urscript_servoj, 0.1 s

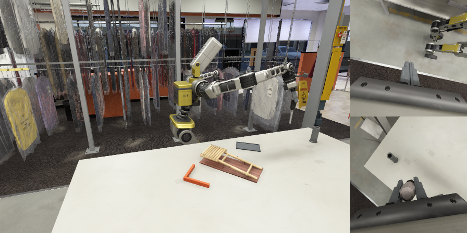R joints 129 57 -119 74 90 -85 50, 539 -470 309, 32 -24 -92, -62 -79 -1, 27. L joints 53 72 -39 111 -79 95 -52, 387 299 182, 2 -34 -94, -100 -4 0, 0. Torso joints 349. Base. Camera -461 -1440 630, 21 92 -34, 97 -23 -2
servoj([2.2451, 1.0022, -2.0764, 1.2867, 1.5673, -1.4820, 0.8746]) # right
rq_move(191) # right
servoj([0.9164, 1.2629, -0.6780, 1.9306, -1.3713, 1.6663, -0.9023]) # left
rq_move(255) # left
set_torso([0.349])
set_base([0.000, 0.000, 0.0000])

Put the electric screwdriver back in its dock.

servoj([2.2650, 1.0448, -2.0777, 1.3093, 1.5482, -1.5010, 0.8752]) # right
rq_move(254) # right
servoj([0.9435, 1.2046, -0.6911, 1.9075, -1.3956, 1.6954, -0.9004]) # left
rq_move(244) # left
set_base([0.001, 0.000, 0.0050])
